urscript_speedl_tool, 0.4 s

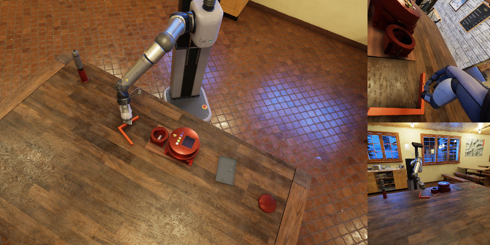R -178 1082 643, 2 100 -3, 19 -3 -98, 0, tips 15 34 90, 16 45 91, 6 37 56, -8 35 50. Base. Camera 1168, 9 85 52, 100 -10 0

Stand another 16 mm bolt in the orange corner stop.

speedl(in_tool([-0.101, 0.006, 0.068, 0.00, -0.03, 0.48]), a=5)
rq_move(255)
set_thumb([0.000, 0.000, 0.000])
set_index([0.000, 0.000, 0.000])
set_middle([0.000, 0.000, 0.000])
set_ring([0.000, 0.000, 0.000])
set_base([0.000, 0.000, 0.000])
